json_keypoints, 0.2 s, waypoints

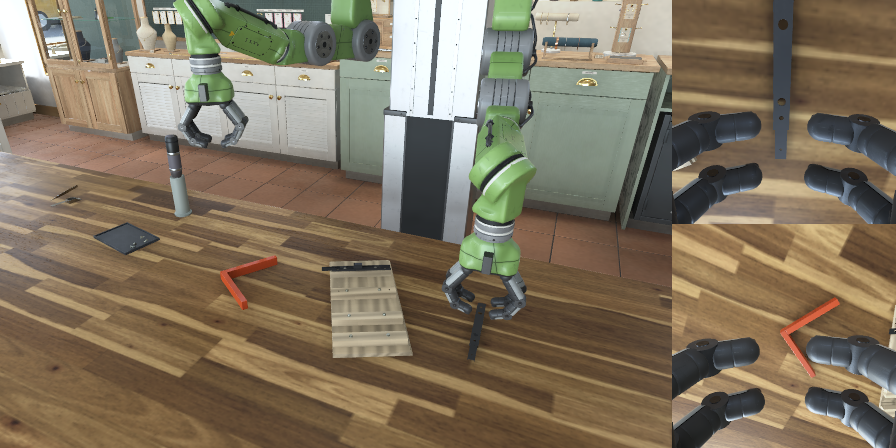R 492 -302 280, 0 0 -100, -43 91 0, 26, tips 18 -21 130, 18 21 131, -18 21 131, -18 -21 130. L 546 274 75, 0 0 -100, -7 100 0, 26, tips 18 21 131, 18 -21 131, -18 -21 130, -18 21 131. Base. Camera 1255 344 589, -80 -39 -46, -43 90 -1
{"right": {"points": [492.3, -302.3, 399.9, 501.9, -322.9, 279.8, 482.2, -280.9, 280.0], "thumb": [18.4, -21.4, 130.2], "index": [18.4, 21.1, 130.8], "middle": [-18.4, 20.9, 130.6], "ring": [-18.4, -20.8, 130.5]}, "left": {"points": [545.7, 273.6, 194.8, 544.1, 296.7, 74.8, 547.4, 250.6, 74.8], "thumb": [18.4, 20.9, 130.9], "index": [18.4, -21.4, 130.5], "middle": [-18.4, -21.4, 130.4], "ring": [-18.4, 21.4, 130.7]}, "base": [0.0, 0.0, 0.000]}

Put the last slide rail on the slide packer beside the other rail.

{"right": {"points": [492.3, -302.0, 400.0, 502.0, -322.6, 279.9, 482.3, -280.6, 280.1], "thumb": [18.4, -21.1, 130.2], "index": [18.4, 21.2, 130.7], "middle": [-18.4, 21.4, 130.8], "ring": [-18.4, -20.5, 130.8]}, "left": {"points": [546.2, 272.7, 182.1, 544.6, 295.6, 62.1, 547.9, 249.8, 62.1], "thumb": [18.4, 21.3, 130.8], "index": [18.4, -22.0, 131.2], "middle": [-18.4, -21.1, 130.3], "ring": [-18.4, 21.8, 130.9]}, "base": [0.0, -0.1, 0.000]}
